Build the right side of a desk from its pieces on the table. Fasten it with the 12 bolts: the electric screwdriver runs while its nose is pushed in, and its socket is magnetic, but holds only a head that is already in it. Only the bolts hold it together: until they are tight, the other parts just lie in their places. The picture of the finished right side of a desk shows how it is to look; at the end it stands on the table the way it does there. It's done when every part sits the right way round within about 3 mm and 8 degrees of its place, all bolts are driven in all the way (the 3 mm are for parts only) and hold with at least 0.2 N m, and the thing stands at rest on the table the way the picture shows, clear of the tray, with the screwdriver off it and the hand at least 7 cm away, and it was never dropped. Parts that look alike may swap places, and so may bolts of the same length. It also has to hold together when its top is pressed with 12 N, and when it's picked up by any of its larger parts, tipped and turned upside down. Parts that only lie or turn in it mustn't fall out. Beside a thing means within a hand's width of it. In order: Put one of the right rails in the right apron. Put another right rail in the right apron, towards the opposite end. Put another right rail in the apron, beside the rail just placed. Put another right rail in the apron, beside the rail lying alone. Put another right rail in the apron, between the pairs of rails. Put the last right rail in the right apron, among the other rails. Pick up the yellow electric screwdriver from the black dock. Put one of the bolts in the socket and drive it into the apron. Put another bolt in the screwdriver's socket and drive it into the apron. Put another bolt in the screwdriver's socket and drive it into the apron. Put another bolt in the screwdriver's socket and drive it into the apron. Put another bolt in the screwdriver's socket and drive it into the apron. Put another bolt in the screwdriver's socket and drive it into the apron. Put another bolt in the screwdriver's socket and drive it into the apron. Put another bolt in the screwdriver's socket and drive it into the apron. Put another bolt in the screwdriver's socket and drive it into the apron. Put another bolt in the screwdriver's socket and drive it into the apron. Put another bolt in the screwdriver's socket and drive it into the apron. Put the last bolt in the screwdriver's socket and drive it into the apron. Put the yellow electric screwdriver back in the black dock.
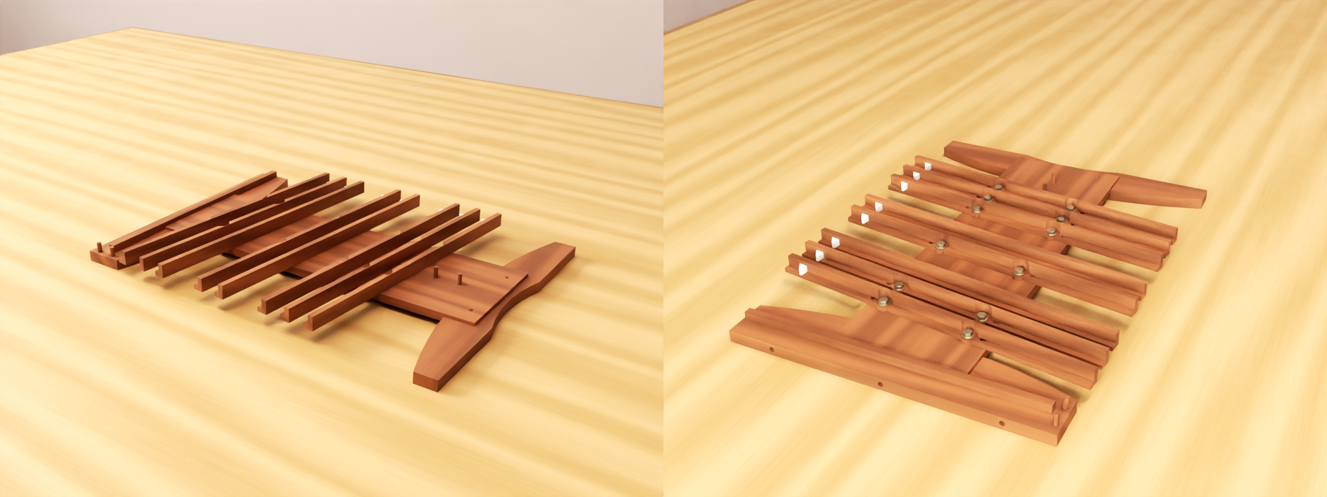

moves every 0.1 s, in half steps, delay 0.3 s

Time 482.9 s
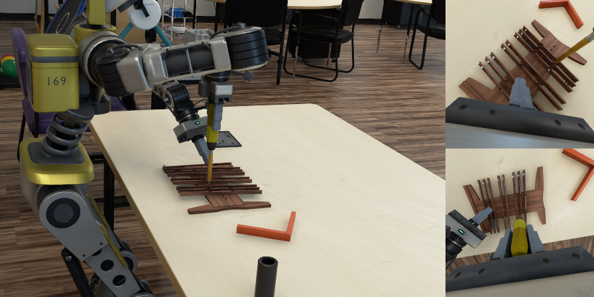C520 R504632649500600500537500407031e517564580 L502668676549577460437500422000e437620760

hold
hold
hold
hold
hold
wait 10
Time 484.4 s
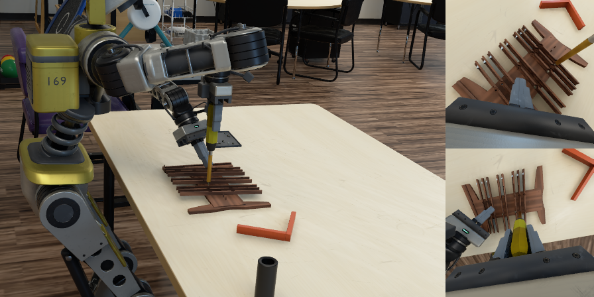C520 R504632649500600500537500407031e517564580 L502670675550577460438499422000e437623758

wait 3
R500500500 L500504500
R500504500 L500508500
R500508500 L500514500
R500510500 L499518497
R500512500 L499518497e502504496
R498512499 L500514500
R498510499
R500506500498500499500 L499508502
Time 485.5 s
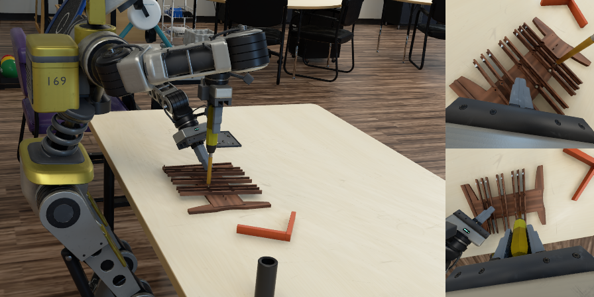C520 R504634649500600500537500407031e517565580 L502673675550577460438499422000e437624758

R500504500
R500502500
L499508502502498501500
hold
hold
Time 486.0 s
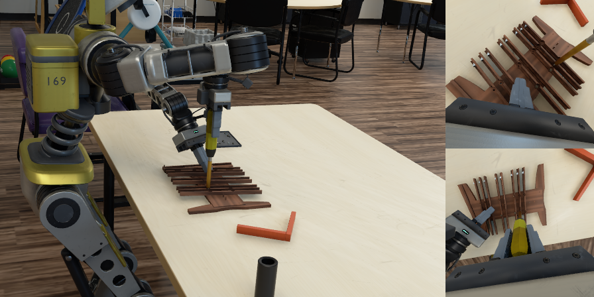C520 R503637649501600500537500407031e518566581 L502674675550576460438500422000e437624758

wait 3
R502500501
R502502501
R500504500
R500508500
R500510500
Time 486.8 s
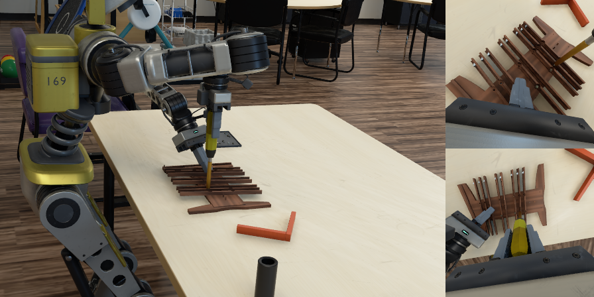C520 R503637649500600500537500407031e518567581 L502674675551576460438500421000e436625758

R503512499
R503512499
hold
hold
R500508500
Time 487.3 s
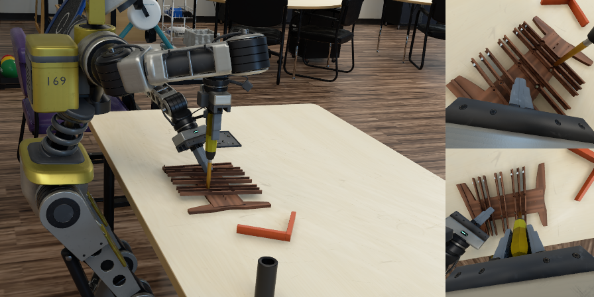C520 R503639649500600500537500407031e518567581 L502674675551576460438500421000e437625758

hold
hold
R501508498
hold
hold
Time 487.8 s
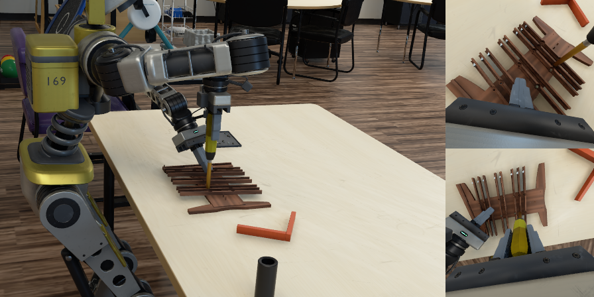C520 R503639649500600499537499407031e518568581 L502674675551576460438500421000e436625758

hold
hold
hold
hold
R503508499
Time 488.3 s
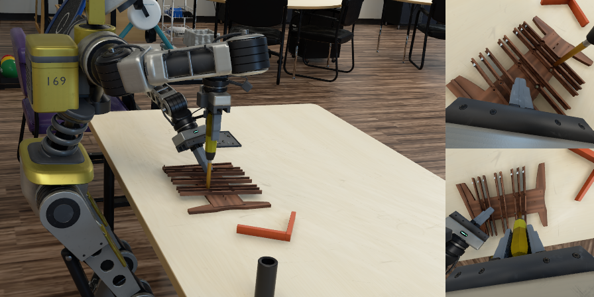C520 R503639649500600500537500407031e518568581 L502674675551576460438500421000e437625758

hold
hold
hold
R502508501
hold
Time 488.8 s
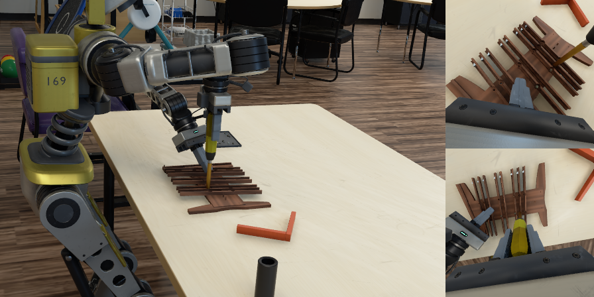C520 R503639649500600500537500407031e518568581 L502674675551576460438500421000e437625758

hold
hold
R503508499
hold
hold
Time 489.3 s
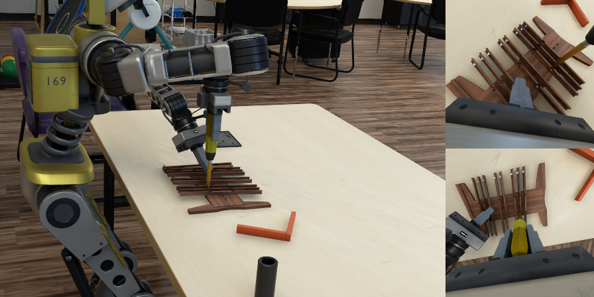C520 R503639649500600499537499407031e518568581 L502674675551576460438500421000e437625758

R501508498
hold
R500508500
hold
hold
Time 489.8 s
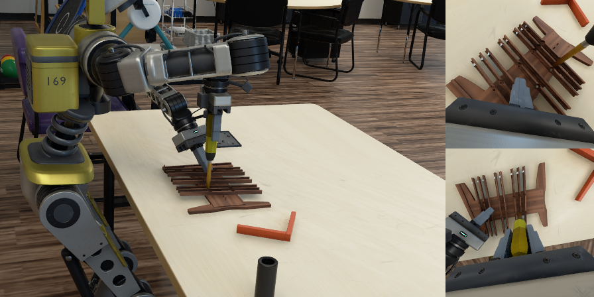C520 R503639649500600500537500407031e518568581 L502674675551576460438500421000e437625758

hold
R501510498
hold
hold
hold
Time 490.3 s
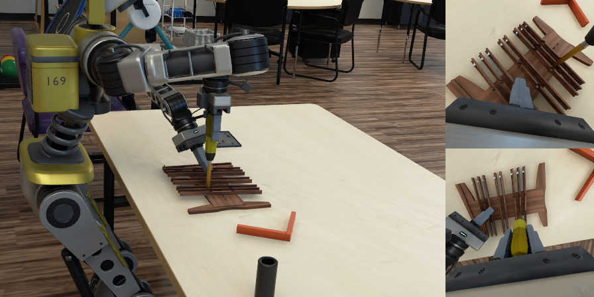C520 R503640649500600499537499407031e519568582 L502674675551576460438500421000e437625758

hold
hold
hold
R503508499
hold
